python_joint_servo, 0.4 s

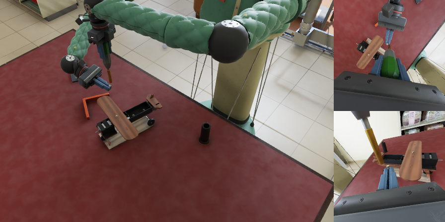R joints 40 56 -53 96 -41 69 -89, 700 -244 150, -21 94 -27, 98 22 0, 3. L joints 98 6 -95 94 -83 86 9, 685 -235 336, 1 1 -100, -98 -21 -1, 34. Torso joints 715. Camera 1255 581 1057, -51 -44 -74, -65 76 0
right.servo_j([0.700, 0.978, -0.929, 1.682, -0.724, 1.212, -1.559])
right.gripper.move(0.003)
left.servo_j([1.719, 0.111, -1.650, 1.636, -1.441, 1.499, 0.151])
left.gripper.move(0.034)
torso.move(0.715)

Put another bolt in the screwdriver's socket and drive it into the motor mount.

right.servo_j([0.636, 1.003, -0.908, 1.675, -0.602, 1.227, -1.651])
right.gripper.move(0.000)
left.servo_j([1.712, 0.099, -1.658, 1.640, -1.446, 1.486, 0.166])
left.gripper.move(0.020)
torso.move(0.718)
